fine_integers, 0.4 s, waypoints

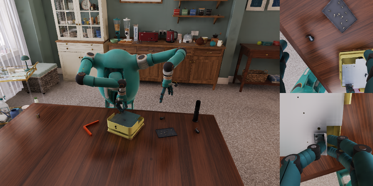R 303 97 113, -3 -4 -100, -32 -95 4, 0, tips 0 -8 145, 12 7 146, -12 6 146. L 332 441 271, 0 0 -100, 87 -50 0, 126, tips 0 75 145, 12 -74 147, -12 -74 147. Base. Camera 1554 379 922, -88 -10 -46, -11 99 1
30277,9681,11316,30609,-5010,-303,0,0,-756,14542,1151,749,14630,-1151,626,14645,33247,44076,27146,27174,15741,16,12610,0,7514,14544,1152,-7407,14654,-1152,-7407,14654,0,0,0

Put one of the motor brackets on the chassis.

30294,9798,10923,30678,-5014,-390,0,0,63,14158,1151,37,14360,-1151,-150,14274,33248,44075,27147,27174,15742,16,12610,0,7515,14544,1152,-7407,14654,-1152,-7407,14654,-1,10,0
